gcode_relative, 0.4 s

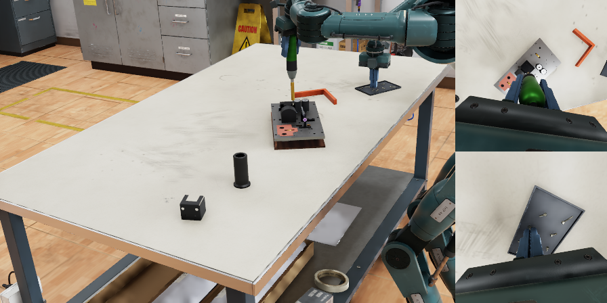R 450 -451 15, 0 0 -100, -100 -9 0, 2. L 563 27 263, 22 -11 -97, -45 -89 1, 34. Base. Camera -280 1661 776, 51 -75 -42, -84 -53 -7

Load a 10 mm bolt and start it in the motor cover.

T1 G91 G1 X0.0 Y0.0 Z0.0 A0.0 B0.0 C0.0 S0.0
T2 G91 G1 X-0.2 Y-1.5 Z-3.9 A0.0 B0.0 C0.0 S0.0
